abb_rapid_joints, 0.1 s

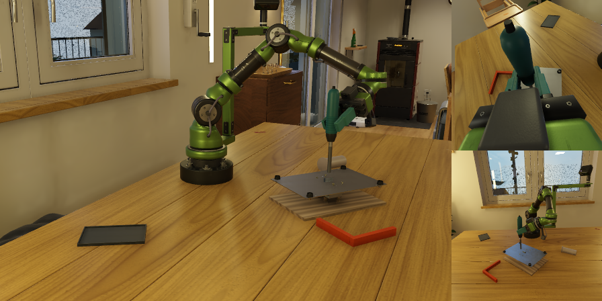R joints -36 41 -33 81 -72 117 85, 410 -55 983, -32 -83 -46, -93 38 -3, 30. Camera 716 -1305 1244, -43 87 -26, 90 45 1
MoveAbsJ [-35.8,41.3,-32.9,80.9,-72.1,116.5,84.6], vmax, fine, tool0;
g_MoveTo 30.5;

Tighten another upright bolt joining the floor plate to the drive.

MoveAbsJ [-32.3,45.1,-33.7,74.5,-70.6,120.3,80.3], vmax, fine, tool0;
g_MoveTo 0.0;
